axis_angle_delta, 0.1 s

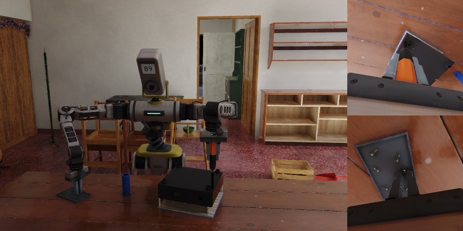R 405 -352 16, 0 0 -100, -89 46 0, 10. L 550 318 269, 0 0 -100, 2 -100 0, 27. Base. Camera 1741 262 702, -97 -9 -21, -9 100 -1

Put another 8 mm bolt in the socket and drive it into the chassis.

right position: 0.1 -0.1 -0.2; gripper: 0.0
left position: 0.1 0.2 -0.2; gripper: 0.8
base: 0.0 0.0 0.0
